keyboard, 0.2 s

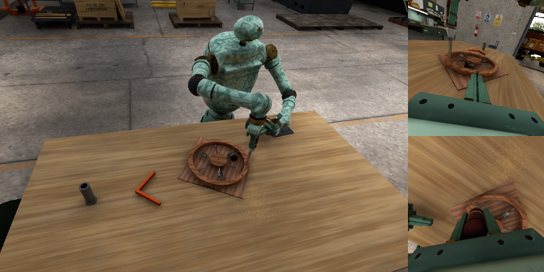R 272 683 732, 9 99 -5, -50 0 -87, 35. L 344 789 922, -83 9 -56, -56 0 83, 2. Base. Camera 1631, 4 66 75, 100 -6 0

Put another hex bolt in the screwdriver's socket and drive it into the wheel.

R> d1 f2 x10 L> x2
